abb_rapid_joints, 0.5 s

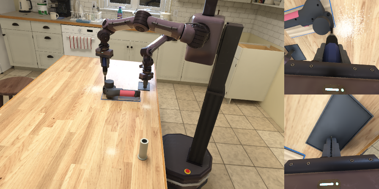R joints 68 17 -102 85 -69 -20 7, 410 -30 15, 0 0 -100, -51 -86 0, 2. L joints 101 14 -128 47 -64 36 43, 652 183 211, 1 -11 -99, 100 8 0, 32. Torso joints 774. Base. Camera -25 1327 725, 28 -83 -48, -93 -36 9
T_ROB_R: MoveAbsJ [67.5,16.6,-102.5,84.7,-68.6,-19.8,7.3], vmax, fine, tool0;
T_ROB_R: g_MoveTo 1.9;
T_ROB_L: MoveAbsJ [100.8,13.5,-128.2,47.4,-64.4,36.4,43.4], vmax, fine, tool0;
T_ROB_L: g_MoveTo 32.2;
Set_torso [774.3];
Set_base [0.0,0.0,0.0];

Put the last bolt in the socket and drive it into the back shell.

T_ROB_R: MoveAbsJ [67.5,16.5,-102.5,84.3,-68.7,-19.5,7.1], vmax, fine, tool0;
T_ROB_R: g_MoveTo 0.3;
T_ROB_L: MoveAbsJ [99.7,13.7,-128.0,47.6,-63.3,35.3,43.7], vmax, fine, tool0;
T_ROB_L: g_MoveTo 0.0;
Set_torso [773.4];
Set_base [0.0,-0.1,0.0];
